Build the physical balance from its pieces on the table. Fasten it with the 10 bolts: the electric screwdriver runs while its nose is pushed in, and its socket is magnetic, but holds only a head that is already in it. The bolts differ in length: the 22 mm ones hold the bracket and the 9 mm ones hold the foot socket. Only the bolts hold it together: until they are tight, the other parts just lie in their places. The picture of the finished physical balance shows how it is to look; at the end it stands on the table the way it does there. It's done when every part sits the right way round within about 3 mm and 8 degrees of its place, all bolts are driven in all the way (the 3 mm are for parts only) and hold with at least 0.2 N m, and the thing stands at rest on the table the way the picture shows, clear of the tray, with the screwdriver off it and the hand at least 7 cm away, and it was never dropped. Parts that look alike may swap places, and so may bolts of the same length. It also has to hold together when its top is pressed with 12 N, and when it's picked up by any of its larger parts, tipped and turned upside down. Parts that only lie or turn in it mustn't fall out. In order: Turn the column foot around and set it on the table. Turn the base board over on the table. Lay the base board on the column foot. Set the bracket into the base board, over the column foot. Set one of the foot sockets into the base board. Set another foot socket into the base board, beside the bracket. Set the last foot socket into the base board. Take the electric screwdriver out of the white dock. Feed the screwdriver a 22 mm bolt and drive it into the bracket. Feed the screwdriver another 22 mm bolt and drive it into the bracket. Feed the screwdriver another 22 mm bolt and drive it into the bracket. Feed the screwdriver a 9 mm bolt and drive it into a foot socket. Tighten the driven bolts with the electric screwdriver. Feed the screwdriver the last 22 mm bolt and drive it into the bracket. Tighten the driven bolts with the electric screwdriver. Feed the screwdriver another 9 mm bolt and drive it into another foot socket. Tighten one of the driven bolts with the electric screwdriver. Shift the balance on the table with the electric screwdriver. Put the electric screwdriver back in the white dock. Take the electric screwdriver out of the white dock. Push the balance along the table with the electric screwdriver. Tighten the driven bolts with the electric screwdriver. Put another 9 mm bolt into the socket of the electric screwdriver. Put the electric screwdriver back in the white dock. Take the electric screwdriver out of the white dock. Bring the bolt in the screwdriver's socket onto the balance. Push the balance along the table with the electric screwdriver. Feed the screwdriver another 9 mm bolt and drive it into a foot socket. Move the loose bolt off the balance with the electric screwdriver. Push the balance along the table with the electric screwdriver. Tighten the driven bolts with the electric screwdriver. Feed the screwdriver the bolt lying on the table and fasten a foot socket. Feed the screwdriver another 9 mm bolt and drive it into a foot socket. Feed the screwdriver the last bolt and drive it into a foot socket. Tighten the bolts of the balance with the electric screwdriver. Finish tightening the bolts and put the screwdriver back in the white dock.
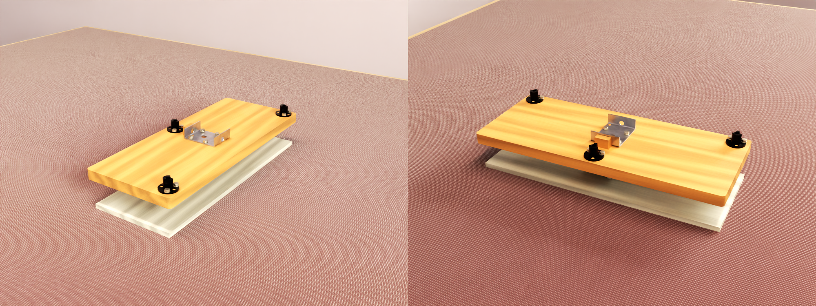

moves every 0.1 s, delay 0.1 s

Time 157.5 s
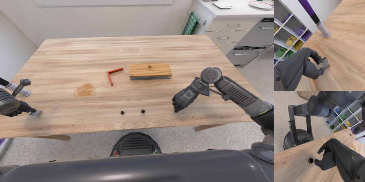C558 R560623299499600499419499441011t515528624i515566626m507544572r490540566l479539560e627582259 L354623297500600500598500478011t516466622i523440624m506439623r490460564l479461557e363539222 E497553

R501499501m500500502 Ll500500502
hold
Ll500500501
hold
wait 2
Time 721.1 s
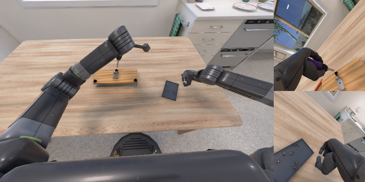C557 R582625348499600500506500600001t518535607i518559607m506543574r490540566l478539559e634560266 L479582369471592526503528404022t515477624i524441625m507438625r489457557l478458551e426578306 E497553

hold
hold
hold
hold
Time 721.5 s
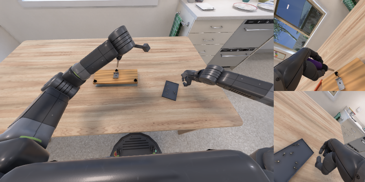C557 R582625348499600500506500600001t518535607i518559607m506543574r490540566l478539559e634560266 L479582369471592526503528404022t515477624i524441625m507438625r489457557l478458551e426578306 E497553

hold
hold
hold
hold
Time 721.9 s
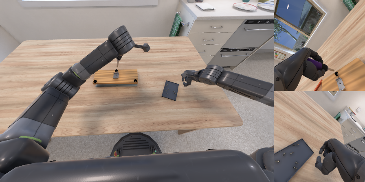C557 R582625348499600500506500600001t518535607i518559607m506543574r490540566l478539559e634560266 L479582369471592526503528404022t515477624i524441625m507438625r489457557l478458551e426578306 E497553

hold
hold
hold
hold
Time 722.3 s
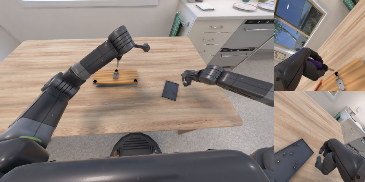C557 R582625348499600500506500600001t518535607i518559607m506543574r490540566l478539559e634560266 L479582369471592526503528404022t515477624i524441625m507438625r489457557l478458551e426578306 E497553

Li499508498
hold
hold
hold
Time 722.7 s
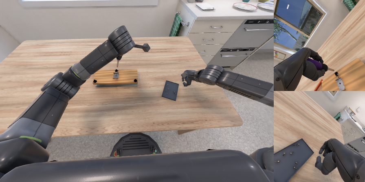C557 R582625348499600500506500600001t518535607i518559607m506543574r490540566l478539559e634560266 L479582369471592526503528404022t515477624i525441626m507438625r489457557l478458551e426578306 E497553

Li498507497
hold
hold
hold
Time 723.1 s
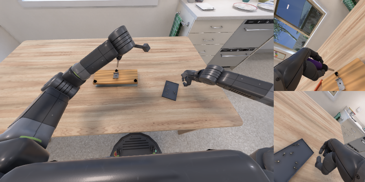C557 R582625348499600500506500600001t518535607i518559607m506543574r490540566l478539559e634560266 L479582369471592526503528404022t515476624i524441625m507438625r489457557l478458551e426578306 E497553

hold
Lm498512495
hold
hold
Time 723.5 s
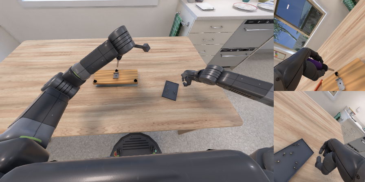C557 R582625348499600500506500600001t518535607i518559607m506543574r490540566l478539559e634560266 L479582369471592526503528404022t515476624i524441625m506438625r489457557l478458551e426578306 E497553

hold
hold
hold
hold
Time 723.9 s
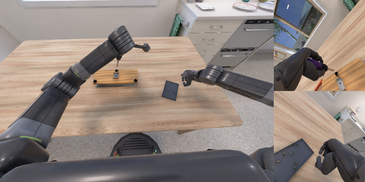C557 R582625348499600500506500600001t518535607i518559607m506543574r490540566l478539559e634560266 L479582369471592526503528404021t515476624i524441625m505438625r489457557l478458551e426578306 E497553

hold
hold
hold
Li498508497
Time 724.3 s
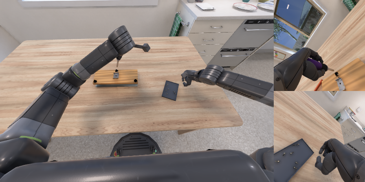C557 R582625348499600500506500600001t518535607i518559607m506543574r490540566l478539559e634560266 L479582369471592526503528404021t515476624i524441625m505438625r489457557l478458551e426578306 E497553

hold
hold
hold
hold
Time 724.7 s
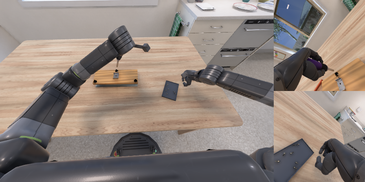C557 R582625348499600500506500600001t518535607i518559607m506543574r490540566l478539559e634560266 L479582369471592526503528404022t515476624i524441625m505438625r489457557l478458551e426578306 E497553

Lt500474492
hold
hold
hold
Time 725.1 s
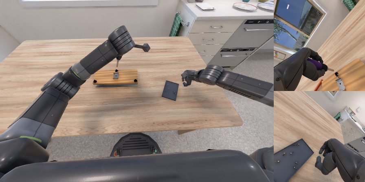C557 R582625348499600500506500600001t518535607i518559607m506543574r490540566l478539559e634560266 L479582369471592526503528404022t515476624i524441625m505438625r489457557l478458551e426578306 E497553

hold
hold
hold
hold
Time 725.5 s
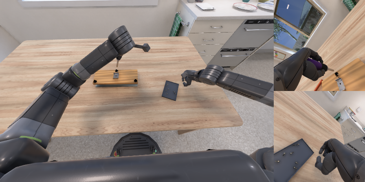C557 R582625348499600500506500600001t518535607i518559607m506543574r490540566l478539559e634560266 L479582369471592526503528404022t515476624i524441625m505438625r489457557l478458551e426578306 E497553

hold
hold
hold
hold
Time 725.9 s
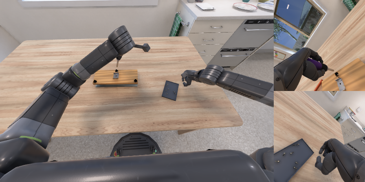C557 R582625348499600500506500600001t518535607i518559607m506543574r490540566l478539559e634560266 L479582369471592526503528404022t515476624i524441625m505438625r489457557l478458551e426578306 E497553

hold
hold
hold
hold
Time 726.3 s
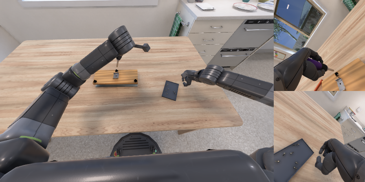C557 R582625348499600500506500600001t518535607i518559607m506543574r490540566l478539559e634560266 L479582369471592526503528404022t515476624i524441625m505438625r489457557l478458551e426578306 E497553

hold
Lm501512495
hold
Lt500474492
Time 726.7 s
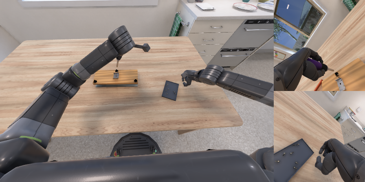C557 R582625348499600500506500600001t518535607i518559607m506543574r490540566l478539559e634560266 L479582369471592526503528404022t515476624i524441625m505438625r489457557l478458551e426578306 E497553

hold
hold
hold
hold
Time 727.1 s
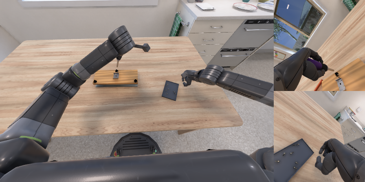C557 R582625348499600500506500600001t518535607i518559607m506543574r490540566l478539559e634560266 L479582369471592526503528404022t515476624i524441625m506438625r489457557l478458551e426578306 E497553

hold
hold
hold
hold
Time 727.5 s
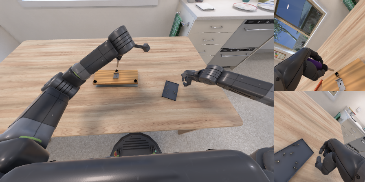C557 R582625348499600500506500600001t518535607i518559607m506543574r490540566l478539559e634560266 L479582369471592526503528404022t515476624i524441625m506438625r489457557l478458551e426578306 E497553

hold
hold
hold
hold
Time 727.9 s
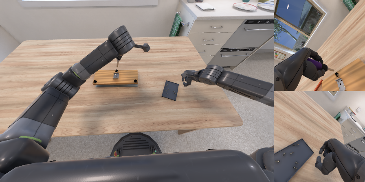C557 R582625348499600500506500600001t518535607i518559607m506543574r490540566l478539559e634560266 L479582369471592526503528404022t515476624i524441625m506438625r489457557l478458551e426578306 E497553

hold
hold
hold
hold
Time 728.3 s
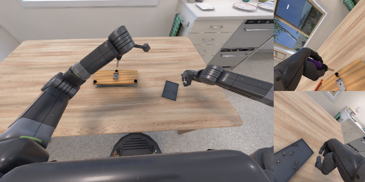C557 R582625348499600500506500600001t518535607i518559607m506543574r490540566l478539559e634560266 L479582369471592526503528404022t515476624i524441625m506438625r489457557l478458551e426578306 E497553

hold
hold
hold
L498498498499500500500
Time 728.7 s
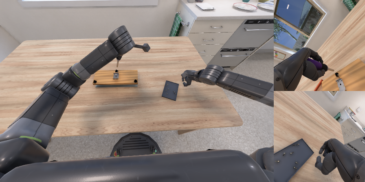C557 R582625348499600500506500600001t518535607i518559607m506543574r490540566l478539559e634560266 L479582369471592526503528404022t515476624i524441625m506438625r489457557l478458551e426578306 E497553

L495497496498500498500
L489496495495500495500
L481495492491499492500
L474495489488499489500
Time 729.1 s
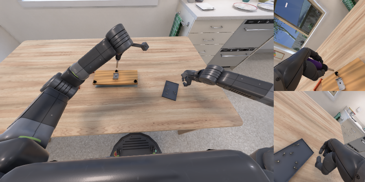C557 R582625348499600500506500600001t518535607i518559607m506543574r490540566l478539559e633560266 L476582367475594521504523403022t515476624i524441625m506438625r489457557l478458551e424579305 E497553

L470496487486499487500
L470498486486499487500
L476501489489499490500e482502492
L483502492492500493500e483497494
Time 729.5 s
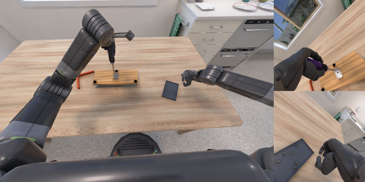C557 R582625348499600500506500600001t518535607i518559607m506543574r490540566l478539559e634560266 L467582363489599505508506401022t515476624i524441625m506438625r489457557l478458551e418580303 E497553

L492502496e487495496
L497501497498500499500t500474491
L499500498
hold
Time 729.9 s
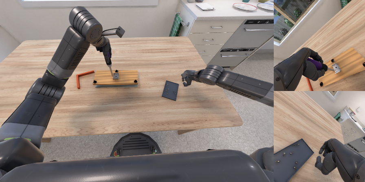C557 R582625348499600500506500600001t518535607i518559607m506543574r490540566l478539559e634560266 L463584361495600498508498400022t515476624i524441625m506438625r489457557l478458551e413579301 E497553

hold
hold
Li499507498
hold
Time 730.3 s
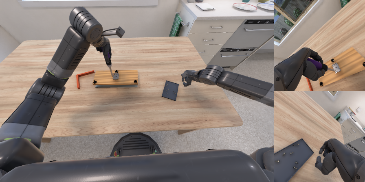C557 R582625348499600500506500600001t518535607i518559607m506543574r490540566l478539559e634560266 L463584361495600497508498400022t515476624i524441625m506438625r489457557l478458551e413579301 E497553

hold
hold
hold
hold
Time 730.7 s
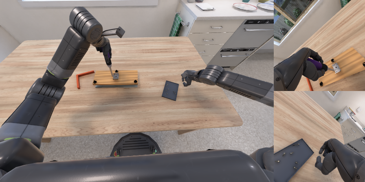C557 R582625348499600500506500600001t518535607i518559607m506543574r490540566l478539559e634560266 L463584361495600497508498400022t515476624i524441625m506438625r489457557l478458551e413579301 E497553

Lt501474491
hold
hold
hold
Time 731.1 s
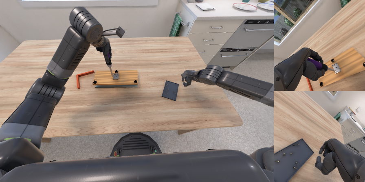C557 R582625348499600500506500600001t518535607i518559607m506543574r490540566l478539559e634560266 L463584361495600497508498400022t515476624i524441625m506438625r489457557l478458551e413579301 E497553

hold
Li498508497
Lm499513494
hold
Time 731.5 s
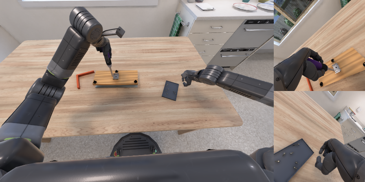C557 R582625348499600500506500600001t518535607i518559607m506543574r490540566l478539559e634560266 L463584361495600497508498400022t515476624i524441625m506438625r489457557l478458551e413579301 E497553

hold
hold
hold
hold
